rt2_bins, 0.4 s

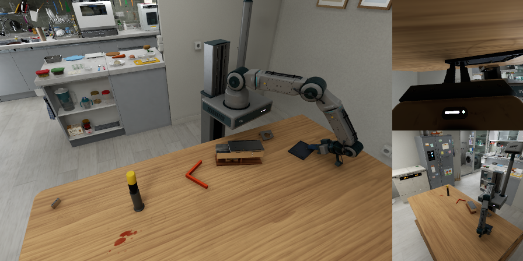R 473 231 18, -81 13 -57, -16 -99 0, 11. Base. Camera 825 -843 811, -66 46 -59, 58 81 -2

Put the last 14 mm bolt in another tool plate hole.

0 128 128 129 128 129 128 255 128 128 128
